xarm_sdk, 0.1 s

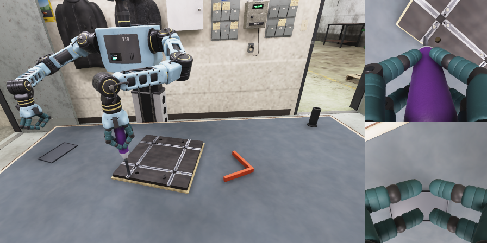R 445 -351 106, 0 0 -100, -100 8 0, 6, tips 19 -11 109, 19 11 109, -19 11 109, -19 -11 109. L 560 205 171, -3 0 -100, -60 80 2, 7, tips 21 11 129, 19 -12 130, -19 -7 128, -19 9 129. Base. Camera 1052 589 548, -85 -26 -46, -27 96 -5
right.set_servo_cartesian([444.7, -351.0, 106.0, 179.9, 0.1, -94.8])
right.set_gripper_position(47)
right.move_thumb(18.6, -11.3, 109.1)
right.move_index(18.6, 11.0, 108.9)
right.move_middle(-18.6, 11.0, 108.9)
right.move_ring(-18.6, -10.7, 108.9)
left.set_servo_cartesian([559.5, 204.6, 170.9, 179.0, -1.7, -143.4])
left.set_gripper_position(56)
left.move_thumb(21.4, 11.0, 129.4)
left.move_index(18.6, -12.5, 130.0)
left.move_middle(-18.6, -6.5, 128.2)
left.move_ring(-18.6, 9.4, 128.9)
base.move(0.0, 0.0, 0.0)

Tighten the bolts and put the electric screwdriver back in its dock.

right.set_servo_cartesian([444.6, -351.3, 105.9, 179.9, 0.1, -94.8])
right.move_thumb(18.6, -11.4, 109.0)
right.move_index(18.6, 11.1, 108.8)
right.move_middle(-18.6, 11.1, 108.9)
right.move_ring(-18.6, -10.8, 108.9)
left.set_servo_cartesian([559.4, 204.5, 168.3, 179.0, -1.7, -143.4])
left.set_gripper_position(0)
left.move_thumb(19.0, -0.9, 124.0)
left.move_index(18.6, 8.5, 119.4)
left.move_middle(-18.6, 8.5, 120.4)
left.move_ring(-18.6, -7.7, 120.2)
base.move(0.0, 0.2, 0.0)
